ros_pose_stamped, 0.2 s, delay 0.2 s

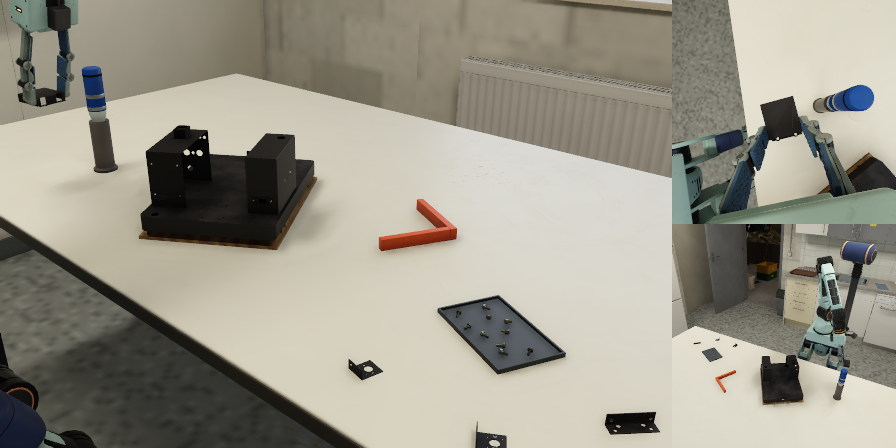R 366 198 194, -2 26 -97, 99 11 1, 55. Base. Camera -207 -1054 514, 66 62 -42, 68 -73 0
pose: {position: {x: 0.3664, y: 0.1980, z: 0.1943}, orientation: {x: -0.661, y: -0.739, z: -0.090, w: 0.094}}
gripper: {position: 0.0550}
base: {forward: 0.0000, left: 0.0000, turn_left: 0.000}

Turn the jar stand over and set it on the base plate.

pose: {position: {x: 0.3888, y: 0.1773, z: 0.2479}, orientation: {x: -0.804, y: -0.580, z: -0.109, w: 0.075}}
gripper: {position: 0.0454}
base: {forward: 0.0000, left: -0.0001, turn_left: 0.000}
